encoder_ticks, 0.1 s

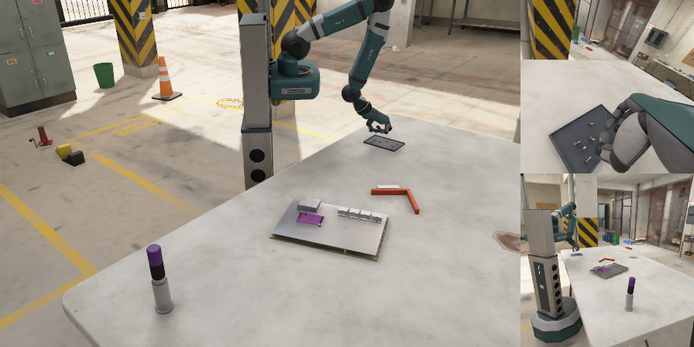R joints 0 58 143 -60 28, 413 30 50, 11 28 -95, 93 -37 0, 2, tips 18 34 106, 18 59 108, 6 44 74. Torso joints 716. Base. Camera -5 -1708 815, -5 88 -48, 100 3 -4
2047,2702,3671,1360,2362,2,18,34,106,18,59,108,6,44,74,716,0,0,2048

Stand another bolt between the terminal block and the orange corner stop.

2038,2703,3671,1359,2366,2,18,35,106,18,59,108,6,44,75,716,0,0,2048
